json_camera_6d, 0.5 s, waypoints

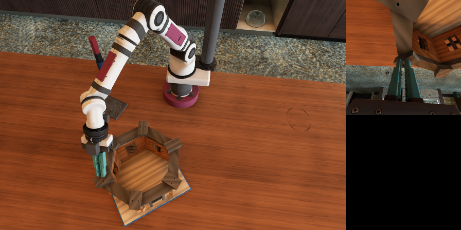R -228 181 758, -6 88 48, 99 12 -11, 6. Camera 936, 0 -53 -85
{"arm": {"position": [-0.228, 0.181, 0.758], "rotation": [0.152, -0.466, 0.872, 0.987, 0.124, -0.105], "gripper": 0.006}}

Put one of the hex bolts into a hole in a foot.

{"arm": {"position": [-0.228, 0.182, 0.760], "rotation": [0.152, -0.466, 0.871, 0.987, 0.124, -0.106], "gripper": 0.021}}
